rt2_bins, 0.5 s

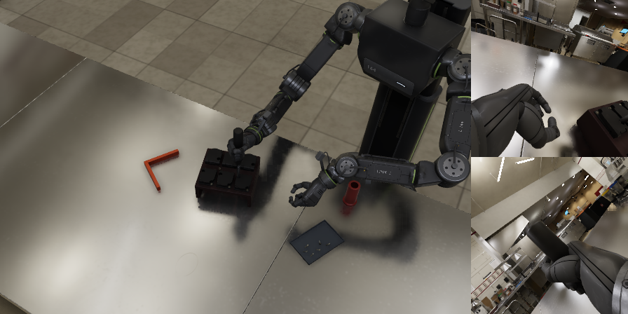R 715 -118 247, 64 76 8, 75 -65 13, 0, tips 30 55 86, 16 30 60, 4 28 60, -7 25 56, -18 25 53. L 625 17 106, 27 -76 -59, -86 -46 20, 2, tips 15 -28 90, 15 -51 92, 6 -36 62, -8 -34 55, -18 -33 50. Base. Camera 1361 515 1326, -45 -46 -76, -71 71 0

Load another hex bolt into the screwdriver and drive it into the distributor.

0 128 128 127 128 128 128 255 128 128 128 128 128 128 128 128 128 128 128 128 128 128 128 128 128 128 128 128 128 247 128 128 128 128 128 128 128 128 128 128 128 128 128 128 128 128 128 128
